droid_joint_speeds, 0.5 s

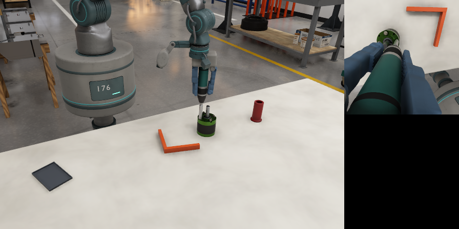R joints -30 36 112 0 32 -120, 474 252 184, 1 1 -100, -51 -86 -1, 35. Torso joints 255. Base. Camera 1274 -270 635, -77 40 -50, 46 89 1

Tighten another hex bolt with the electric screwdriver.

[0.00, -0.05, -0.01, 0.00, 0.05, 0.00, 0.72, 0.000, 0.000, 0.000, 0.000]
